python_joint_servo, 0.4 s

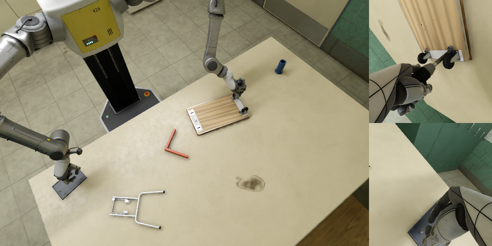R joints 85 69 -125 101 -129 51 -46, 542 -446 815, 2 12 -99, 50 -86 -9, 0, tips 18 39 122, 19 62 123, 7 47 80, -11 43 71. L joints 74 71 -123 103 9 -63 34, 643 541 897, 25 93 -29, -78 37 51, 0, tips 25 -82 120, 25 -82 98, 6 -50 85, -12 -38 75. Torso joints 755. Base. Camera 1122 -135 1894, -41 23 -88, 57 82 -5
right.servo_j([1.486, 1.210, -2.182, 1.755, -2.247, 0.896, -0.797])
right.gripper.move(0.000)
right.move_thumb(0.018, 0.039, 0.122)
right.move_index(0.019, 0.062, 0.123)
right.move_middle(0.007, 0.047, 0.080)
right.move_ring(-0.011, 0.043, 0.071)
left.servo_j([1.296, 1.240, -2.148, 1.791, 0.149, -1.092, 0.596])
left.gripper.move(0.000)
left.move_thumb(0.025, -0.082, 0.120)
left.move_index(0.025, -0.082, 0.098)
left.move_middle(0.006, -0.050, 0.085)
left.move_ring(-0.012, -0.038, 0.075)
torso.move(0.755)
base.move(0.000, 0.000, 0.000)

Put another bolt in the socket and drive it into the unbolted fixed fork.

right.servo_j([1.486, 1.209, -2.182, 1.755, -2.245, 0.896, -0.798])
right.move_thumb(0.018, 0.040, 0.122)
right.move_index(0.019, 0.061, 0.123)
left.servo_j([1.292, 1.233, -2.151, 1.786, 0.146, -1.100, 0.595])
left.move_thumb(0.029, -0.095, 0.110)
left.move_index(0.025, -0.077, 0.097)
left.move_middle(0.006, -0.050, 0.081)
left.move_ring(-0.012, -0.040, 0.070)
